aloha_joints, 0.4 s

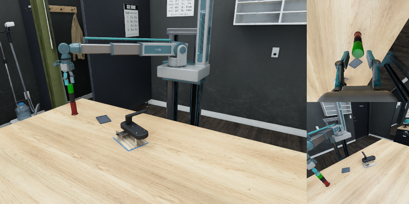R joints 37 93 186 181 0 -94 -143, 707 -498 1002, 0 0 -100, -96 -26 0, 48. Torso joints 690. Base. Camera 1584 741 1378, -79 -50 -35, -53 85 -2
[0.649, 1.631, 0.186, 0.181, 0.004, -1.639, -2.487, 0.50, 0.690, 0.000, 0.000, 0.000]

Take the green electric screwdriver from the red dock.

[0.650, 1.586, 0.186, 0.181, 0.004, -1.594, -2.487, 0.50, 0.690, 0.000, 0.000, 0.000]
